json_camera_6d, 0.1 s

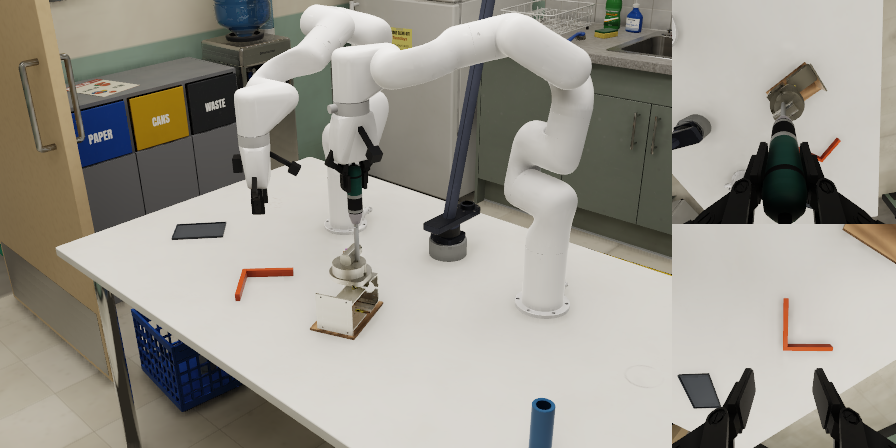R -189 -57 1910, 4 91 42, -2 42 -91, 60. L 40 -99 1680, 4 91 41, -89 22 -40, 33. Camera 953, -5 -91 -42
{"right": {"position": [-0.189, -0.057, 1.910], "rotation": [0.999, -0.030, -0.042, -0.025, 0.422, -0.906], "gripper": 0.060}, "left": {"position": [0.040, -0.099, 1.680], "rotation": [0.456, 0.346, -0.820, -0.889, 0.222, -0.401], "gripper": 0.033}}

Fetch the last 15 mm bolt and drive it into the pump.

{"right": {"position": [-0.189, -0.057, 1.910], "rotation": [0.999, -0.030, -0.041, -0.025, 0.422, -0.906], "gripper": 0.060}, "left": {"position": [0.040, -0.094, 1.682], "rotation": [0.456, 0.346, -0.820, -0.889, 0.218, -0.402], "gripper": 0.000}}
